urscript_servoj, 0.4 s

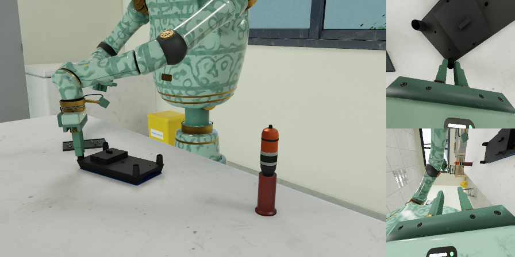R joints 20 50 -50 112 -50 49 -41, 325 -62 238, 0 100 0, 26 0 -96, 34. L joints 63 5 -76 48 90 -94 -146, 529 78 57, -6 0 -100, 59 81 -4, 17. Torso joints 388. Base. Camera 968 1070 395, -64 -72 -25, -75 66 0
servoj([0.3419, 0.8776, -0.8764, 1.9504, -0.8777, 0.8605, -0.7159]) # right
rq_move(177) # right
servoj([1.0936, 0.0954, -1.3199, 0.8332, 1.5648, -1.6483, -2.5522]) # left
rq_move(216) # left
set_torso([0.388])
set_base([0.000, 0.000, 0.0000])

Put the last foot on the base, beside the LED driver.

servoj([1.0903, 0.0928, -1.3198, 0.8253, 1.5597, -1.6411, -2.5596]) # left
rq_move(255) # left
